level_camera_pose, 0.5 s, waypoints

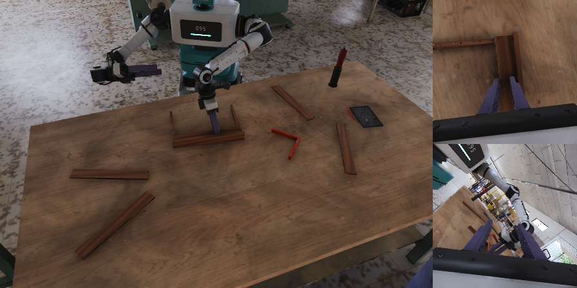R -256 704 1165, 99 -11 -1, -8 -72 -69, 62. L 2 893 992, 20 97 -13, 20 -17 -97, 25. Base. Camera 1693, 0 70 71, 100 0 0
R436676541599489499492428431062 L501723498520597487520483403025 B500500500

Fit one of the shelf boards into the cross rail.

R436676541599489499491428431062 L501723499520597488520484403025
